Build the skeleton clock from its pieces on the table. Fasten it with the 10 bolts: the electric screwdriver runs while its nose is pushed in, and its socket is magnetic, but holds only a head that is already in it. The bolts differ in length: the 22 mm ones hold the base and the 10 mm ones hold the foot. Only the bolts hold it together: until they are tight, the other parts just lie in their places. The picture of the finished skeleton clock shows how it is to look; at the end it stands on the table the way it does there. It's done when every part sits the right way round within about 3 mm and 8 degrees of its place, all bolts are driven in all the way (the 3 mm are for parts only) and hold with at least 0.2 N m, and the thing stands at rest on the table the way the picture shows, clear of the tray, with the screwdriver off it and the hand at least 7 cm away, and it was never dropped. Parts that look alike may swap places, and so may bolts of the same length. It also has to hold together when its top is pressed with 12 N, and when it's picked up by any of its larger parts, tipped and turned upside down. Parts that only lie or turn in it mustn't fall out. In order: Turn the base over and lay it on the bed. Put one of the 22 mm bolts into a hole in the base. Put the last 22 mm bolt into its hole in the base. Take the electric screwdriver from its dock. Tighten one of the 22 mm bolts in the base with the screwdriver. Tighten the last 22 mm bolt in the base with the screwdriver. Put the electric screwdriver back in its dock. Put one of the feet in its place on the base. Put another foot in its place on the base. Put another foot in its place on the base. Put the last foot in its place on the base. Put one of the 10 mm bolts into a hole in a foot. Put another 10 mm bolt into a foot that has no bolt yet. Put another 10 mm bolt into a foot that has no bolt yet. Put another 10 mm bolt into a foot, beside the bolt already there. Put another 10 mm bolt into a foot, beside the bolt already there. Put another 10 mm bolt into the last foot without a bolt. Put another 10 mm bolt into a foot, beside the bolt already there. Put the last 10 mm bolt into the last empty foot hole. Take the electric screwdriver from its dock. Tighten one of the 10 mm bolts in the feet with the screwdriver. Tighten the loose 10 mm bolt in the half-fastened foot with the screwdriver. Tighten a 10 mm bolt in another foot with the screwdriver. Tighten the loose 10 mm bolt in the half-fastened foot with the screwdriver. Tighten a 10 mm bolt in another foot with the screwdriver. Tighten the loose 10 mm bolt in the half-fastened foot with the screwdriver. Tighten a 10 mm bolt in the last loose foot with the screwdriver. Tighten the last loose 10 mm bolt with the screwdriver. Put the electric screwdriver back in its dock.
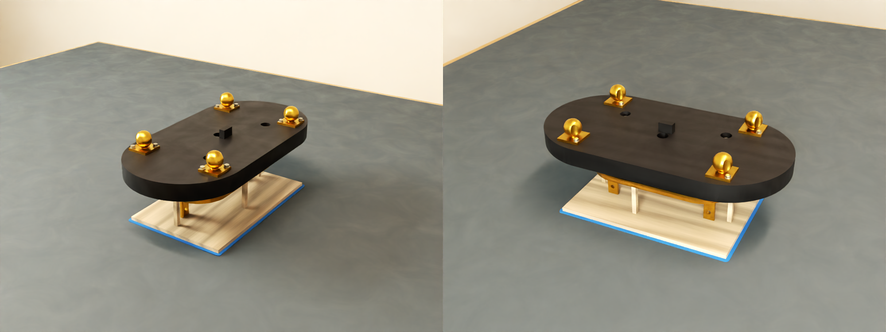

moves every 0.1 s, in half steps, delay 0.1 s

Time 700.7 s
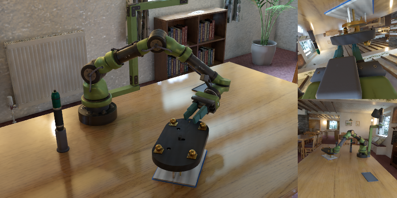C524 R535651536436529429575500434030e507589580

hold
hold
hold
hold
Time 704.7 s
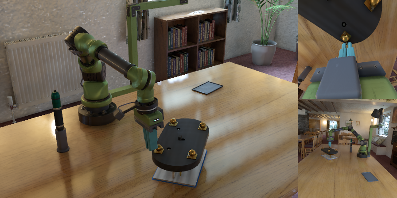C524 R500649485509600500550496414006e441576538

hold
hold
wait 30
R500502500
hold
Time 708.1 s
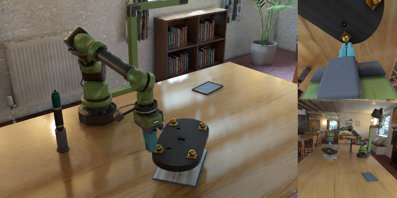C524 R500650485509600500550496414006e440577538

R500504502
R500506502
R500506500502500500500
R500506500
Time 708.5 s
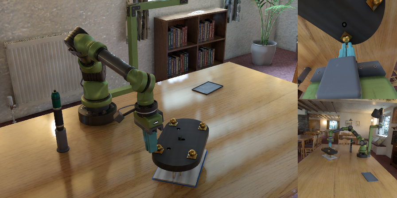C524 R500651485509600500550496414006e440577538

R502504500
hold
R500502500
hold
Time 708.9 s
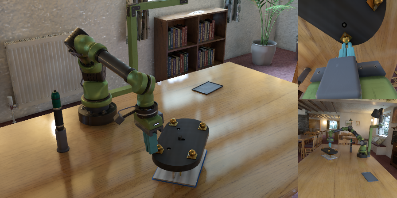C524 R500652485509600501550496414006e441577537

hold
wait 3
R500502500
R500504500
hold
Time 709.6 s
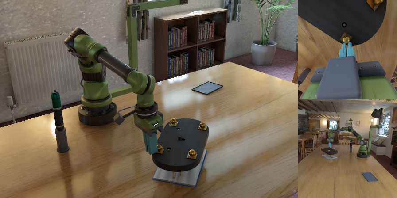C524 R500652485509600501550496414006e441577537

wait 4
R500500500500500500515
R500500500500500500506
hold
hold
hold
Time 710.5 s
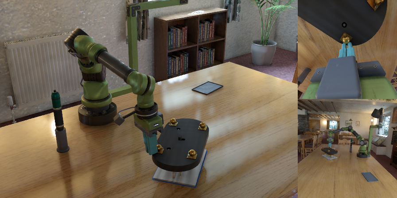C524 R500653485509600501550496414010e440578537

hold
hold
hold
hold
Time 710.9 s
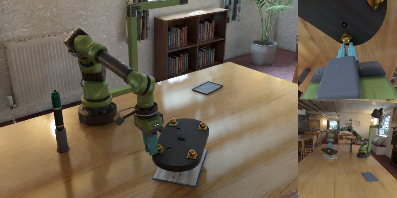C524 R500653485509600501550496414012e440578537

hold
hold
hold
hold
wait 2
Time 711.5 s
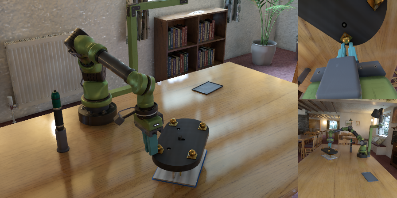C524 R500653485509600501550496414012e440578537

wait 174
R500496500
R500492500
R500486500
R500482500500502500500
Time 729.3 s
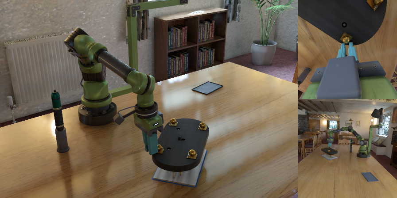C524 R500652485509600501550496414012e441577537

R502482502500510502500
R505484503500518502532
R507488503499528504500
R507492505499540506500e511494506
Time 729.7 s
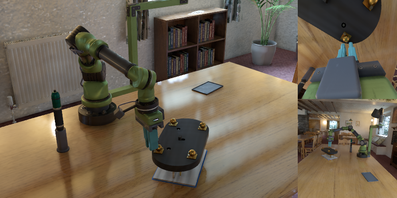C524 R500648485508600501544497410012e442575539

R511496506501550506500
R514500508503556506500
R514500508503556506500
R512500508501554506500
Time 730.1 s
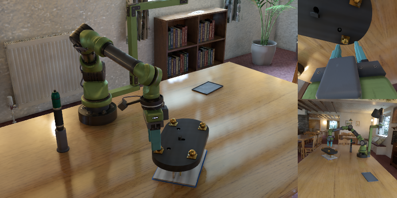C524 R503647487504600499510499400044e445574540

R509500506501546506500
R509500504503534504500
R507500503502522502500
R502500502500514500500
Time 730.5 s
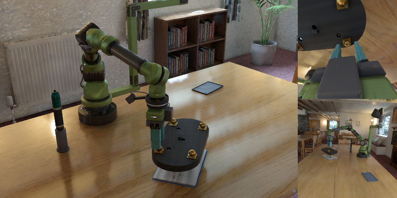C524 R505647488500600500475500403044e450574541

R502500500500506500500
hold
hold
hold
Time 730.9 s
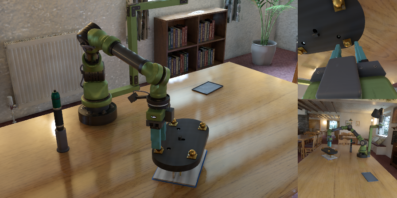C524 R505647488500600500469500405044e451574541

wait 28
R500504500
R500510502
R498518502
R498524500
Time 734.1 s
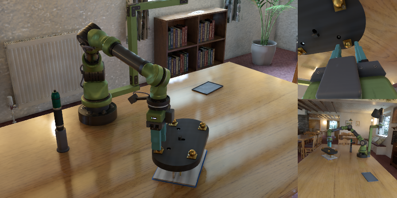C524 R505649488500600500469500405044e451574541

R500526498
R500520500
R500514500
R500508500
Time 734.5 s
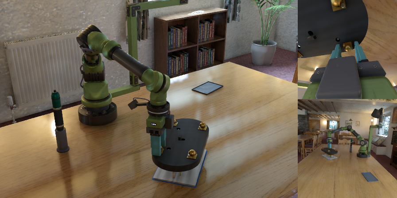C524 R505653488500600500469500405044e450575540

R500504500
hold
hold
R500500500500500500480
hold
